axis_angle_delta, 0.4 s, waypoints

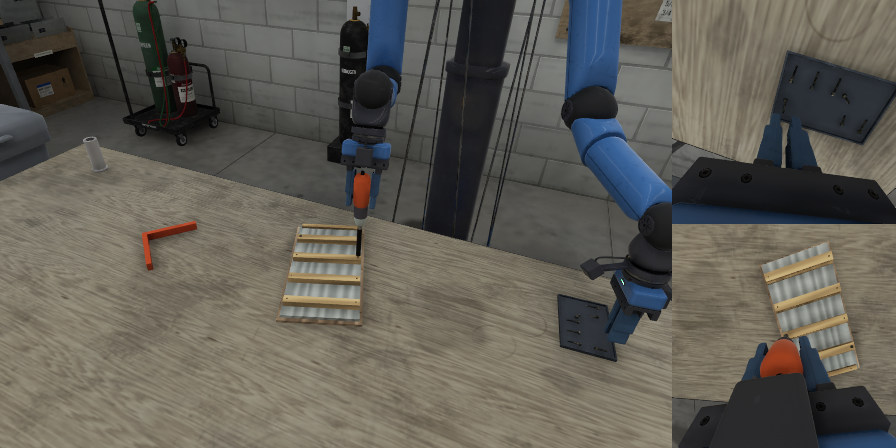R 522 -97 182, 33 6 -94, 25 -97 2, 39. L 540 421 51, 11 1 -99, -98 -16 -11, 12. Base. Camera 1239 183 665, -74 -35 -58, -43 90 1

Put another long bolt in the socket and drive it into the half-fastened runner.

right position: 0.1 0.2 -0.4; rotation: 0.99 -0.09 0.04 0.5; gripper: 0.1
left position: 0.0 0.0 0.0
base: 0.0 0.0 0.0
